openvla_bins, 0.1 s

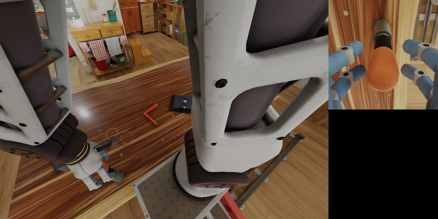R -216 206 384, -1 66 75, 52 64 -56, 50, tips 18 -33 147, 18 33 146, -18 33 146, -18 -33 146. Base. Head -34 50. Camera 1376, 0 -64 -77

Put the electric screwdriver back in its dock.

128 121 119 128 128 128 101 128 128 128 128 128 128 128 128 128 128 128 128 128 128 128 128 128
